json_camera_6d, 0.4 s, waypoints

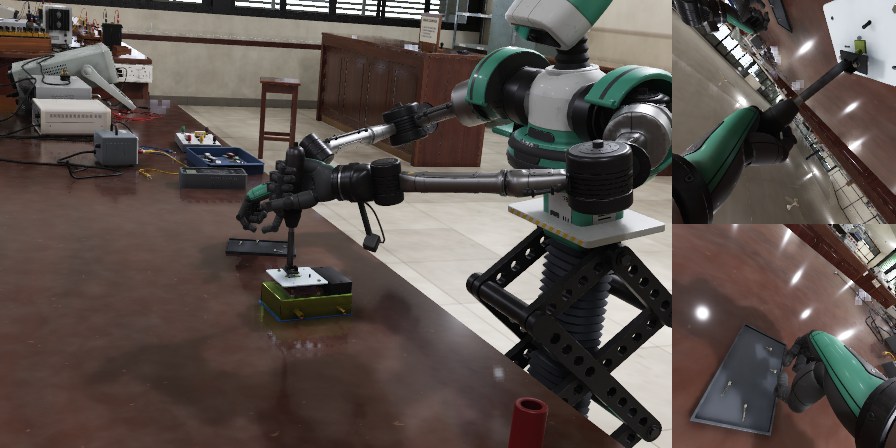R -170 22 1868, -12 97 21, -99 -13 4, 2, tips 18 35 107, 18 59 108, 6 44 74, -10 41 66, -21 39 60. L -131 -47 1429, -96 11 -26, 28 14 -95, 0, tips 35 -64 103, 20 -39 66, 6 -38 66, -9 -34 61, -22 -32 58. Base. Camera 540, 8 -96 -26
{"right": {"position": [-0.170, 0.022, 1.868], "rotation": [-0.064, 0.203, -0.977, -0.991, -0.127, 0.039], "gripper": 0.002, "thumb": [0.018, 0.035, 0.107], "index": [0.018, 0.059, 0.108], "middle": [0.006, 0.044, 0.074], "ring": [-0.010, 0.041, 0.066], "little": [-0.021, 0.039, 0.060]}, "left": {"position": [-0.131, -0.047, 1.429], "rotation": [0.065, 0.985, 0.160, 0.275, 0.136, -0.952], "gripper": 0.000, "thumb": [0.035, -0.064, 0.103], "index": [0.020, -0.039, 0.066], "middle": [0.006, -0.038, 0.066], "ring": [-0.009, -0.034, 0.061], "little": [-0.022, -0.032, 0.058]}, "base": [0.000, 0.000, 0.000]}

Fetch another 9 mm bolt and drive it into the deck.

{"right": {"position": [-0.170, 0.023, 1.868], "rotation": [-0.064, 0.203, -0.977, -0.991, -0.126, 0.039], "gripper": 0.002, "thumb": [0.017, 0.035, 0.106], "index": [0.018, 0.059, 0.108], "middle": [0.006, 0.044, 0.074], "ring": [-0.010, 0.041, 0.066], "little": [-0.021, 0.039, 0.060]}, "left": {"position": [-0.132, -0.043, 1.430], "rotation": [0.055, 0.986, 0.158, 0.277, 0.137, -0.951], "gripper": 0.000, "thumb": [0.034, -0.065, 0.102], "index": [0.021, -0.046, 0.059], "middle": [0.006, -0.046, 0.060], "ring": [-0.010, -0.041, 0.054], "little": [-0.022, -0.040, 0.049]}, "base": [0.000, 0.000, 0.000]}
